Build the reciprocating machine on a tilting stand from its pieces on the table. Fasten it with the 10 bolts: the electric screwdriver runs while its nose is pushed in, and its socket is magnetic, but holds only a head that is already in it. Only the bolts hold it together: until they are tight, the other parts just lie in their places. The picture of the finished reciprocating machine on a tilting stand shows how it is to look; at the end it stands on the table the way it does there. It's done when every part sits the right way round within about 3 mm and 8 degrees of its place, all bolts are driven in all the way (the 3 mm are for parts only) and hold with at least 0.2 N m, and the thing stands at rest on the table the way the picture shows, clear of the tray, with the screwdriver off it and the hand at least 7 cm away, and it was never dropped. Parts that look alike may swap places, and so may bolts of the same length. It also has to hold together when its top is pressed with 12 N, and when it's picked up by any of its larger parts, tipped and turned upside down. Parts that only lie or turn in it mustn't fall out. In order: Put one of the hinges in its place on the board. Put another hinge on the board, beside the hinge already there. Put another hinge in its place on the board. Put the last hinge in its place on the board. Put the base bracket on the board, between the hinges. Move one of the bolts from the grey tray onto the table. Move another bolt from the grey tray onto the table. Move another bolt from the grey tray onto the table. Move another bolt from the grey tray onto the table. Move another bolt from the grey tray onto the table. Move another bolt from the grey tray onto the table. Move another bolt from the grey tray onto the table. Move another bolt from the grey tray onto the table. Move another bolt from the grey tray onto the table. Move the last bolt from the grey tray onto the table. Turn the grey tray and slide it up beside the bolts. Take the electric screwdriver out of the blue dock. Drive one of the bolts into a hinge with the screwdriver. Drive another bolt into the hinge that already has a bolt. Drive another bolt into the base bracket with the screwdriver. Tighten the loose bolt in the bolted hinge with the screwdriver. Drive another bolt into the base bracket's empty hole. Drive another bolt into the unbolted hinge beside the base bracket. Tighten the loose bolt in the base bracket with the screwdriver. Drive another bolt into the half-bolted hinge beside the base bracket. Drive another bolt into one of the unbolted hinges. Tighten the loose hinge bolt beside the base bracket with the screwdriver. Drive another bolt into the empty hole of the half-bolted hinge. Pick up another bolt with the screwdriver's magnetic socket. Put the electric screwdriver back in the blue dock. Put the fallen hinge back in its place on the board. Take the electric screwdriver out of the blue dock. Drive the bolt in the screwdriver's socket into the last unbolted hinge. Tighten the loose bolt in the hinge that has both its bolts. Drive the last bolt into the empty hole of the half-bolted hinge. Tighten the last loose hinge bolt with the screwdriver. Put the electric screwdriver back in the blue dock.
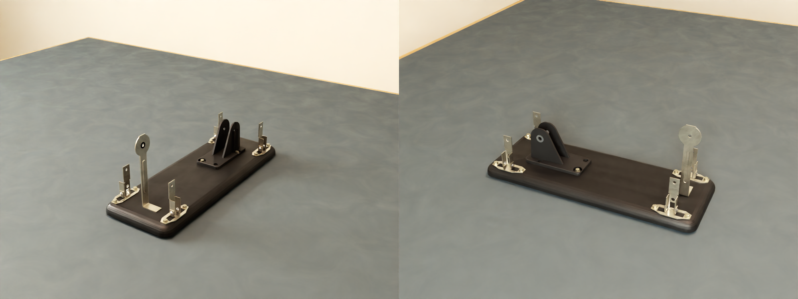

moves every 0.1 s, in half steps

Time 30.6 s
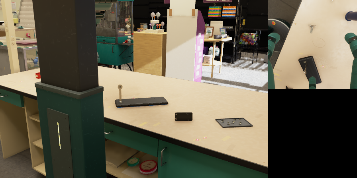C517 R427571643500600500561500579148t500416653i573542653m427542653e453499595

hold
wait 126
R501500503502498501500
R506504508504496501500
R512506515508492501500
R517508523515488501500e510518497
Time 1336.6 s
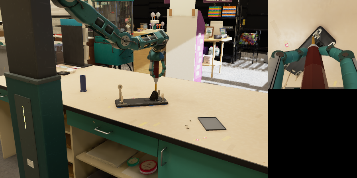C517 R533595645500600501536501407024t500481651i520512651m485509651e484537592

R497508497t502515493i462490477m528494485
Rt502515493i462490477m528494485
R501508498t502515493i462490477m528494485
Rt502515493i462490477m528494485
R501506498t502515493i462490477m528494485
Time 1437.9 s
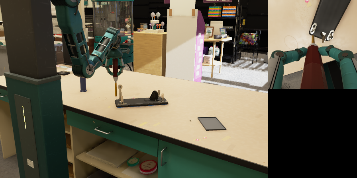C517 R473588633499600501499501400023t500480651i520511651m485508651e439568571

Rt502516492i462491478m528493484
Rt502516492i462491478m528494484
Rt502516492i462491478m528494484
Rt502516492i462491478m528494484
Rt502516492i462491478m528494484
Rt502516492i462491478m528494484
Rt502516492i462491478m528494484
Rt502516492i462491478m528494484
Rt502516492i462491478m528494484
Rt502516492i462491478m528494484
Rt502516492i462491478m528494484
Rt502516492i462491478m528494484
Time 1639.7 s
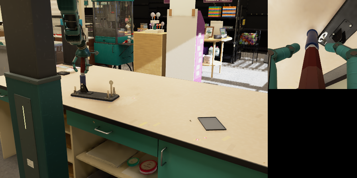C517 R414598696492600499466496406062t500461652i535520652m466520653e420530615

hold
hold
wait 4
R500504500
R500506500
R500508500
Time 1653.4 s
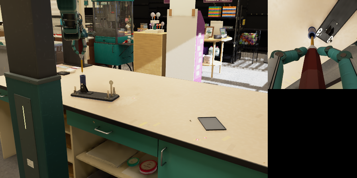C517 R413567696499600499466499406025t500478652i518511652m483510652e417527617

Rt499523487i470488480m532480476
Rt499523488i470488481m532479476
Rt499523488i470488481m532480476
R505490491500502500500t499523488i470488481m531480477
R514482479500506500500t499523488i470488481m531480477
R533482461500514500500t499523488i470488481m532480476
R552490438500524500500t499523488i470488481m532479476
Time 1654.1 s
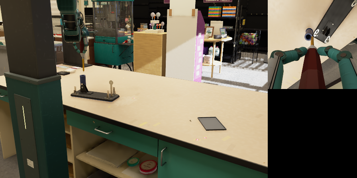C517 R417565692499600500461499408025t500478652i518511652m483510652e419530615

R565496423500528500500t499523487i470488481m531480476
R569498418500530500500t499523488i470488481m531480477
R571498419498530499500t499523487i470488481m531480476
R567500418498530499500t499523488i470488481m532479476
R567500420498530499500t499523488i470488481m532479476
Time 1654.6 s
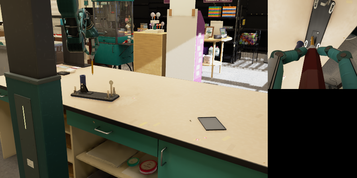C517 R436565669499600501436500424025t500478652i518511652m483510652e426541601

R569500420498530499500t499523488i470488481m531480476
R569500420498530499500t499523487i470488481m531480476
R567500420498530499500t499523487i470489481m531480476
R556500431498526499500t499523488i470489481m532479476
R544498448498520499500t499523488i470489481m532479476
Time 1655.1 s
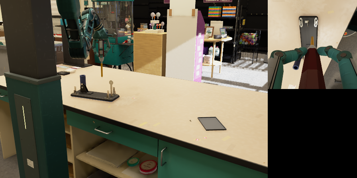C517 R453565650499600501418500442025t500479652i518511652m483510652e431548589

R527498467498512499500t499523488i470489481m531479476
Rt499523488i470489482m531480477
Rt499523488i470489481m531480476
Rt499523488i470489481m532479476
R500498500t499523488i470489481m532479476
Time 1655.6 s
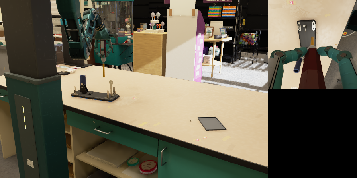C517 R455565647499600500416499445025t500479652i518511652m483510652e432549587

Rt499523488i470489481m531479476
Rt499523488i470489482m531480477
Rt499523488i470489482m531480477
R500500500t499523488i470489481m532479476
R500510500t499523488i470489482m532479476e500512500
R501526498t499523488i470489481m531479476e500528500
R501540498t499523488i470489482m531480477e500544500
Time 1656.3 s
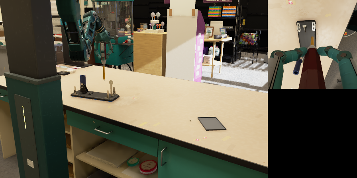C517 R455569647499600500416499445025t500479652i518511652m483510652e432551587

R500546500t499523488i470489482m531479477e499552502
R500548500t499523488i470489482m532479476e501554503
R500542500t499523488i470489482m532479476e501550504
R500530500t499523488i470489482m531479476e501538504
Rt499523488i470489482m531480477
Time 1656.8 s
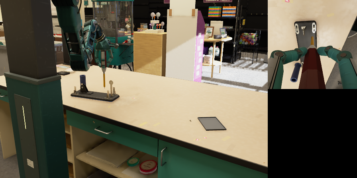C517 R455580647499600500416499445025t500479652i518511652m483510652e432563587

Rt499523488i470489482m531479476
Rt499523488i470490482m532479476
Rt499523488i470490482m532479476
Rt499523488i470490482m531479476
Rt499523488i470490482m531480477
Rt499523488i470490482m531479476
Rt499523488i470490482m532479476
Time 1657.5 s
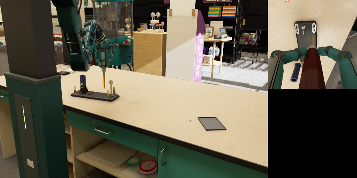C517 R455580647499600500416499445025t500479652i518511652m483510652e432564587

Rt499523488i470490482m532479476
R500506500t499523488i470490482m531479476
R500518500t499523488i470490482m531479476
R501528498t499523488i470490482m531479476
R501532498t499523488i470490482m531479476
R500532500t499523488i470490482m531479476
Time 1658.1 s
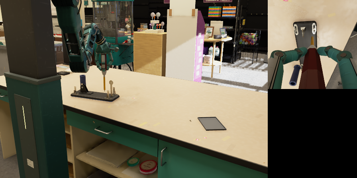C517 R455586647499600500416499445025t500479652i518511652m483510652e432565584

R500532500t499523488i470490482m531479476
R500522500501500498500t499523488i470490482m531479476
Rt499523488i470490482m531479476
Rt499523488i470490482m531479476
Rt499523488i470490482m531479476
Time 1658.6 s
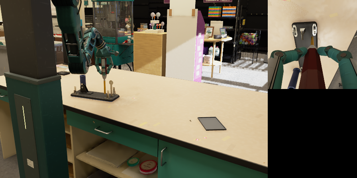C517 R456591647500600500416500445025t500479652i518511652m483510652e431566581

Rt498523488i470490482m531479476
Rt498522488i470490482m531479476
Rt498522488i470490482m531479476
Rt498522488i470490482m531479476
Rt498523488i470491482m531479476
Rt498522488i470491482m531479476
Rt498522488i470491482m531479476
Rt498522488i470491482m531479476
Rt498522488i470491482m531479476
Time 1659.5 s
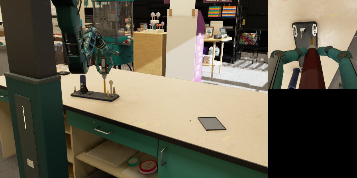C517 R456591647500600500416500445025t500478652i518511652m483510652e431566581

Rt498522488i470491482m531479476
Rt498522488i470491482m531479476
Rt498522488i470491482m531479476
Rt498522488i470491482m531479476
Rt498522488i470491482m531479476
Rt498522488i470491482m531479476
Rt498522488i470491482m531479476
Rt498522488i471491482m531479476
Rt498522488i471491482m531479476
Rt498522489i471491483m531479476
Rt498522489i471491483m531479476
Rt498522489i471491483m531479476
Rt498522489i471491483m531479476
Rt498522489i471491483m531479476
Rt498522489i471491483m531479476
Rt498522488i471492483m531479476
Rt498522488i471492483m531479476
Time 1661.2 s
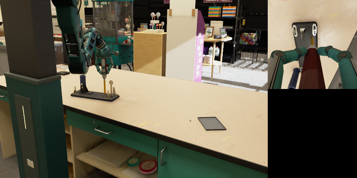C517 R456591647500600500416500445025t500478652i518511652m483510652e431566581

Rt498522489i471492483m531479476
Rt498522489i471492483m531479476
Rt498522489i471492483m531479476
Rt498522488i471492483m531479476
Rt498522488i471492483m531479476
Rt498522489i471492483m531479476
Rt498522489i471492483m531479476
Rt498522489i471492483m531479476
Rt498522488i471492483m531479476
Rt498522488i471492483m531479476
Rt498522489i471492483m531479476
Rt498522489i471492483m531479476
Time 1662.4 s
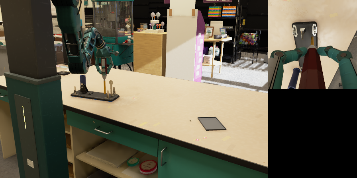C517 R456591647500600500416500445025t500478652i518511652m483510652e431566581

Rt498522489i471492483m531479476
Rt498522488i471492483m531479476
Rt498522489i471492484m531479476
Rt498522489i471492484m531479476
Rt498522489i471492484m531479476
Rt498522489i471492484m531479476
Rt498522489i471493484m531479476
Rt498522489i471493484m531479476
Rt498522489i471493484m531479476
Rt498522489i471493484m531479476
Rt498522489i471493484m531479476
Rt498522489i471493484m531479476
Rt498522489i471493484m531479476
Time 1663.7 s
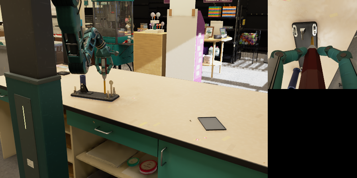C517 R456591647500600500416500445025t500478652i518511652m483510652e431566581

Rt498522489i471493484m531479476
Rt498522489i471493484m531479476
Rt498522489i471493484m531479476
R501498498t498522489i471493484m531479476
R500502489t498522489i471493484m531479476
R498508480t498522489i471493484m531479476
R500512483t498522489i471493484m531479476
R501512490t498522489i471493484m531479476
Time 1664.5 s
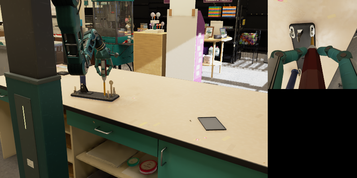C517 R455593644500600500416500445025t500478652i518511652m483510652e431567578

R501506498t498522489i471493484m531479476
Rt498522489i471493484m531479476
R500498500t498522489i471493484m531479476
Rt498522489i471493484m531479476
Rt498522489i471493484m531479476
Rt498522489i471493484m531479476
Rt498522489i471494484m531479476
Rt498522489i471494484m531479476
Rt498522489i471494484m531479476
Rt498522489i471494484m531479476
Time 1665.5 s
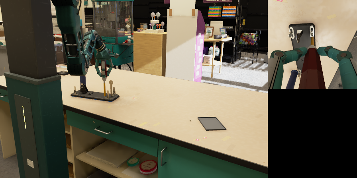C517 R456594644500600500416500445025t500478652i518511652m483510652e431567577

Rt498522489i471494484m531479476
Rt498522489i471494484m531479476
Rt498522489i471494484m531479476
Rt498522489i471494484m531479476
Rt498522489i471494484m531478476
Rt498522489i471494484m531478476
Rt498522489i471494484m531479476
Rt498522489i471494484m531479476
Rt498522489i471494484m531478476
Rt498522489i471494484m531478476
Rt498522489i471494484m531478476
Rt498522489i471494484m531478476
Rt498522489i471494484m531478476
R499498502t498522489i471494484m531478476
R499500502t498522489i471494484m531478476
Rt498522489i471494484m531478476
R500502500t498522489i471494484m531478476
R500504500t498522489i471494484m531478476
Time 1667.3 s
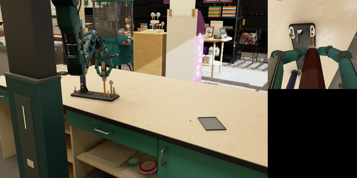C517 R456594644500600500416500445025t500478652i518511652m483510652e431567577

R499506497t498522489i471495484m531478476
R499508497t498522489i470495484m531478476
Rt498522489i471495484m531479476
Rt498522489i471495484m531479477
Rt498522489i470495484m531478477
Rt498522489i470495484m531478476
Rt498522489i470495484m531478476
Rt498522489i470495484m530479477
Rt498522489i470495484m530479477
Rt498522489i470495484m531478476
Rt498522489i470495484m531478476
Rt498522489i470495484m531478477
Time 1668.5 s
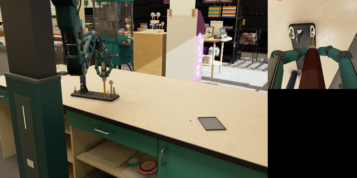C517 R455595644500600501416500445025t500479652i518511652m483510652e431567577

Rt498522489i470495484m530479477
Rt498522489i470495484m530478477
Rt498522489i470495484m531478476
Rt498521489i470495484m531478476
Rt498521489i470495484m530478477
Rt498522489i470495484m530478477
Rt498522489i470495484m530478476
R500502500t498521489i470495484m531478476
R500498500t498521489i470495484m530478476
R500496500t498521489i470496484m530478476
R500494500t498522489i470496484m531478476
Rt498522489i470496484m531478476
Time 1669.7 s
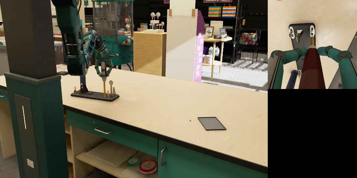C517 R455594644500600500416500445025t500478652i518511652m483510652e431567577

Rt498521489i470496484m531478476
R499498497t498521489i470496484m531478476
R501500498t498521489i470496484m531478476
R500502500t498521489i470496484m531478476
R500504500t498521489i470496484m531478476
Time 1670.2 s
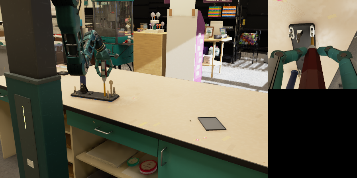C517 R455594644500600500416500445025t500478652i518511652m483510652e431567577

R498504499t498521489i470496484m531478476
R498504499t498521489i470496484m531478476
R500502500t498521489i470496484m531478476
Rt498521489i470496484m531478476
Rt498521489i470496484m530478476
Rt498521489i470496484m530478476
Rt498521489i470496484m531478476
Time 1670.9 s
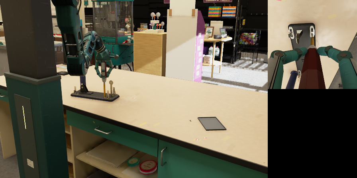C517 R455595644500600500416500445025t500478652i518511652m483510652e431567577

Rt498521489i470496484m531478476
Rt498521489i470496484m531478476
Rt498521489i470496484m530478476
Rt498521489i470496484m530478476
Rt498521489i470496484m531478476
Rt498521489i470496484m531478476
Rt498521489i470496484m531478476
Rt498521489i470496484m530478476
Rt498521489i470496484m530478476
Rt498521489i470496484m531478476
R501500498t498521489i470496484m531478476
R501504498t498521489i470496484m531478476
R501506498t498521489i470496484m530478476
Rt498521489i470496484m530478477
R500506500t498521489i470497484m530478477
Rt498521489i470497484m530478476
Rt498521489i470497484m530478476
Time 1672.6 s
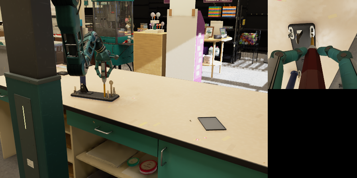C517 R455596644500600501416500445025t500479652i518511652m483510652e431567576

Rt498521489i470496484m530478476
Rt498521489i470497484m530478476
Rt498521489i470497484m530478477
Rt498521489i470497484m530478477
Rt498521489i470497484m530478476
Rt498521489i470497484m530478476
Rt498521489i470497484m530478476
R500508500t498521489i470497485m530478477
R500510500t498521489i470497485m530478477
Rt498521489i470497484m530478476
R501510498t498521489i470497485m530478477
Rt498521489i470497485m530478477
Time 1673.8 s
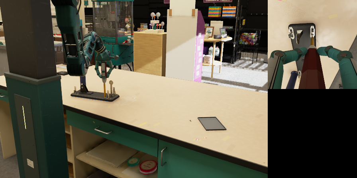C517 R456596644500600501416501445025t500478652i518511652m483510652e431567576

Rt498521489i470497484m530478476
Rt498521489i470497484m531477475
Rt498521489i470497485m530478476
Rt498521489i470497485m530478477
R499508502t498521489i470497485m530478477
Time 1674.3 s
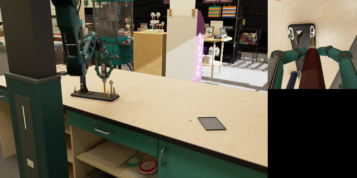C517 R456596644500600501416501445025t500479652i518511652m483510652e430567576

R497508501t498521489i470497485m530478477
Rt498521489i470497485m530478477
R499508497t498521489i470497485m530478476
R499508497t498521489i470497485m530478477
R499508497t498521489i470497485m530478477
